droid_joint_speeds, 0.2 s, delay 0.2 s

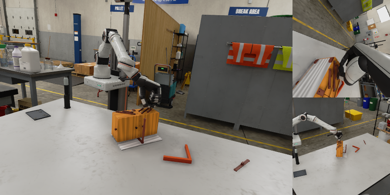R joints -59 52 65 -110 -63 61, 341 739 159, 20 43 -88, -91 42 0, 0, tips 24 55 155, 26 77 157, 9 62 101, -14 57 90, -30 56 81. Torso joints 534. Base. Camera 1133 1188 503, -81 -51 -30, -55 83 10

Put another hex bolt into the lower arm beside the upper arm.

[-0.01, 0.01, -0.01, 0.00, 0.01, 0.00, 1.00, 0.000, 0.000, 0.000, 0.000, 0.000, 0.000, 0.000, 0.000, 0.000, 0.000, 0.000, 0.000, 0.000, 0.000, 0.000, 0.000, 0.000, 0.000, 0.00]
